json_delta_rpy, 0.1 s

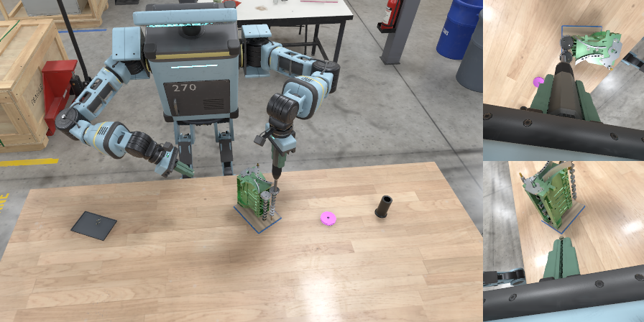R 456 -37 226, 13 78 -61, 98 -17 0, 2. L 541 260 354, 0 0 -100, -94 -35 0, 31. Base. Camera 1338 77 1191, -69 6 -72, 9 100 0

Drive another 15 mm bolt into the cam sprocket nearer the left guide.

{"right": {"grip": 0.00}, "left": {"position": {"x": -0.5, "y": 0.0, "z": 0.4}, "grip": 0.00}}
